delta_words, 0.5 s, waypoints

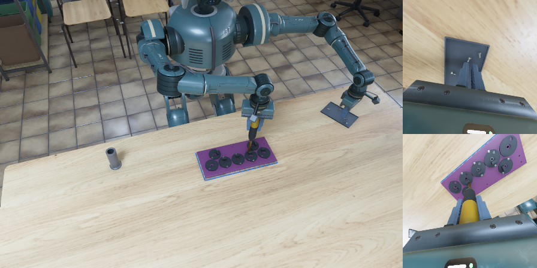R 207 858 752, 0 100 0, -99 0 12, 30. L 671 999 959, 0 100 0, -74 0 -67, 8. Base. Camera 1031, 1 77 64, 100 -1 0

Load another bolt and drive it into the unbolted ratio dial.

R right 7 up 32 away 1 tipaway 0 close 30 L right 6 down 17 tipaway 1 ccw 3 open 1 B500500500
